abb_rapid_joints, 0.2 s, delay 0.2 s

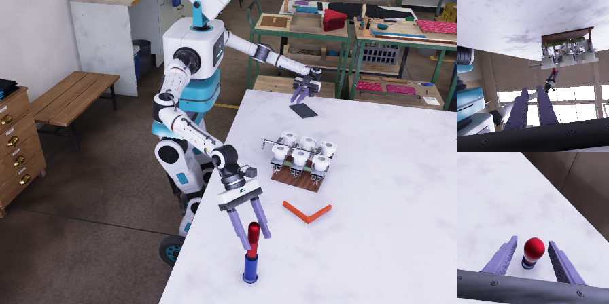R joints 48 86 -54 53 86 -45 9, 440 -839 175, 47 -41 -78, -66 -75 0, 66. L joints 58 30 -62 47 -37 94 78, 498 96 179, -31 -94 -16, 95 -31 0, 19. Torso joints 364. Base. Camera 501 -1699 1041, -15 82 -55, 98 19 2
T_ROB_R: MoveAbsJ [47.6,86.1,-54.1,52.6,86.1,-45.0,9.1], vmax, fine, tool0;
T_ROB_R: g_MoveTo 66.1;
T_ROB_L: MoveAbsJ [57.8,30.3,-62.0,46.6,-37.0,94.1,77.9], vmax, fine, tool0;
T_ROB_L: g_MoveTo 18.6;
Set_torso [364.0];
Set_base [0.0,0.0,0.0];

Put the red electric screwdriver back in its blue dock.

T_ROB_R: MoveAbsJ [46.4,91.3,-54.6,59.6,86.8,-45.4,12.9], vmax, fine, tool0;
T_ROB_L: MoveAbsJ [57.8,30.3,-62.0,46.6,-37.0,94.0,77.9], vmax, fine, tool0;
